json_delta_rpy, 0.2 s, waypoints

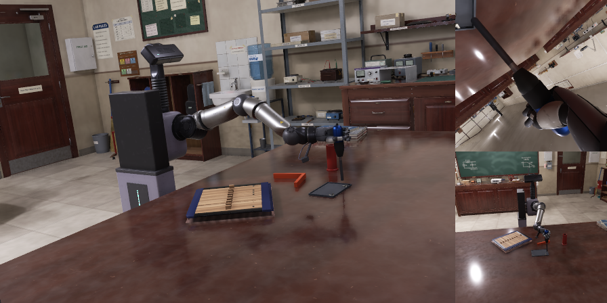R 58 -884 181, -27 -96 -2, 96 -27 1, 0, tips 12 50 97, 18 40 99, 4 30 99, -9 39 95. Base. Camera -1496 -1586 526, 76 61 -20, 60 -79 -11

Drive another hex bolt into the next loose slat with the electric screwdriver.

{"arm": {"position": {"x": 0.0, "y": 0.4, "z": 0.6}, "rotation": {"roll": 0.3, "pitch": -0.1, "yaw": 0.0}, "thumb": {"thumb_x": 9.2, "thumb_y": 12.5, "thumb_z": -6.5}, "index": {"index_x": -0.7, "index_y": -0.1, "index_z": 1.1}, "middle": {"middle_x": 0.0, "middle_y": -2.7, "middle_z": -1.5}, "ring": {"ring_x": 0.0, "ring_y": -0.6, "ring_z": -0.3}}, "base": {"forward": -0.1, "left": 0.0, "turn_left": 0.0}}
